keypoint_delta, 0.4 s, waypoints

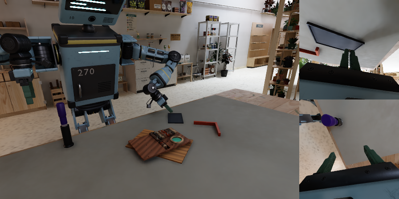R -485 190 644, 0 100 0, 49 0 -87, 85. L 127 429 1054, 65 75 6, -10 0 100, 6. Base. Camera 472, -1 31 95, 100 3 0

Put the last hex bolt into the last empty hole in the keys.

R500500500 L533432418404551488403551499 B500500500
